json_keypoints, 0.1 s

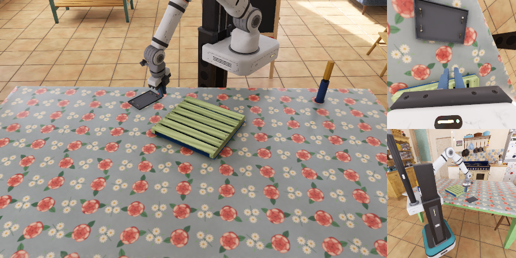R -24 -512 847, -8 20 -98, -18 96 21, 12. Base. Camera 957 -1316 1672, -54 55 -64, 72 69 0
{"arm": {"points": [-14.4, -535.6, 964.5, -21.4, -527.4, 843.9, -27.2, -496.6, 850.6]}, "base": [0.0, 0.0, 0.000]}

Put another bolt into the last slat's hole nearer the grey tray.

{"arm": {"points": [-7.1, -552.8, 950.5, -47.9, -546.9, 836.6, -51.6, -515.9, 844.1]}, "base": [0.1, -0.1, 0.001]}
